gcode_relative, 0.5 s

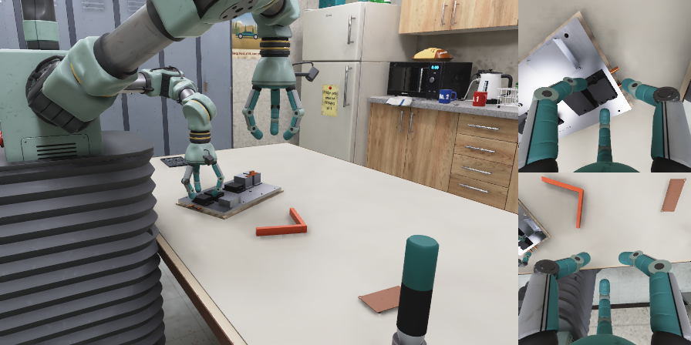R 415 -302 285, 0 0 -100, -58 -82 0, 49, tips 0 -33 147, 29 16 146, -28 16 146. L 390 51 54, -1 -1 -100, -92 -40 1, 58, tips 0 37 146, 32 -19 147, -32 -18 147. Base. Camera -10 -979 421, 48 83 -27, 87 -50 1

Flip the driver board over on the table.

T1 G91 G1 X0.0 Y0.0 Z0.0 A0.0 B0.0 C0.0 S49.4
T2 G91 G1 X-0.1 Y-0.2 Z39.9 A0.0 B0.0 C0.0 S58.2
